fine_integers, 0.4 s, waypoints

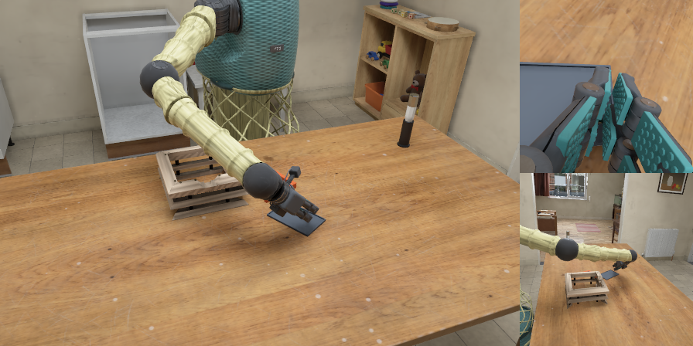R 905 -285 65, -9 70 -71, 99 12 0, 6. Base. Camera 1705 -862 816, -74 39 -54, 46 89 1
90481,-28508,6459,-16362,-18450,-6750,614,0,0,0

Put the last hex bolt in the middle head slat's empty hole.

86781,-30959,15377,-17746,-17748,-4898,512,0,13,0
